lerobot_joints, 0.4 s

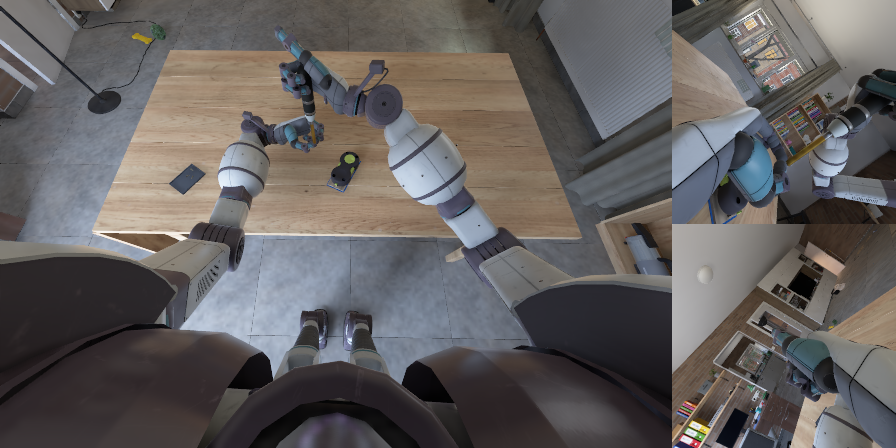R joints 38 22 -39 109 96 -36 41, 558 169 1156, -42 90 6, 91 42 -1, 0, tips 85 117 98, 31 49 81, 7 45 73. L joints 35 13 -8 62 112 -101 -5, 592 89 937, -75 -66 10, -66 74 -11, 0, tips 22 -50 133, 28 -64 135, 9 -55 83. Torso joints 550. Base. Camera 109 3 1504, 36 2 -93, 6 -100 0
{"right_j1.pos": 38.1, "right_j2.pos": 22.4, "right_j3.pos": -39.4, "right_j4.pos": 109.0, "right_j5.pos": 95.8, "right_j6.pos": -36.0, "right_j7.pos": 40.5, "right_grip.pos": 0, "right_thumb_x.pos": 85.0, "right_thumb_y.pos": 116.8, "right_thumb_z.pos": 98.2, "right_index_x.pos": 31.5, "right_index_y.pos": 48.9, "right_index_z.pos": 81.2, "right_middle_x.pos": 6.7, "right_middle_y.pos": 45.0, "right_middle_z.pos": 73.2, "left_j1.pos": 35.2, "left_j2.pos": 12.7, "left_j3.pos": -7.5, "left_j4.pos": 62.4, "left_j5.pos": 112.4, "left_j6.pos": -101.5, "left_j7.pos": -4.6, "left_grip.pos": 0, "left_thumb_x.pos": 21.7, "left_thumb_y.pos": -50.0, "left_thumb_z.pos": 133.2, "left_index_x.pos": 28.2, "left_index_y.pos": -64.0, "left_index_z.pos": 135.5, "left_middle_x.pos": 8.9, "left_middle_y.pos": -54.7, "left_middle_z.pos": 83.4, "t1.pos": 550.3, "forward.pos": 0.0, "left.pos": 0.0, "turn_left.pos": 0.0}

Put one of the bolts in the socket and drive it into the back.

{"right_j1.pos": 38.3, "right_j2.pos": 22.6, "right_j3.pos": -39.5, "right_j4.pos": 109.1, "right_j5.pos": 95.5, "right_j6.pos": -36.1, "right_j7.pos": 40.5, "right_grip.pos": 0, "right_thumb_x.pos": 83.8, "right_thumb_y.pos": 118.1, "right_thumb_z.pos": 98.6, "right_index_x.pos": 31.7, "right_index_y.pos": 50.5, "right_index_z.pos": 78.2, "right_middle_x.pos": 6.8, "right_middle_y.pos": 48.2, "right_middle_z.pos": 68.7, "left_j1.pos": 35.4, "left_j2.pos": 12.6, "left_j3.pos": -7.6, "left_j4.pos": 62.3, "left_j5.pos": 112.3, "left_j6.pos": -101.4, "left_j7.pos": -4.6, "left_grip.pos": 0, "left_thumb_x.pos": 23.3, "left_thumb_y.pos": -53.8, "left_thumb_z.pos": 131.4, "left_index_x.pos": 28.0, "left_index_y.pos": -60.6, "left_index_z.pos": 133.5, "left_middle_x.pos": 8.9, "left_middle_y.pos": -54.7, "left_middle_z.pos": 83.3, "t1.pos": 550.4, "forward.pos": 0.0, "left.pos": 0.0, "turn_left.pos": 0.0}
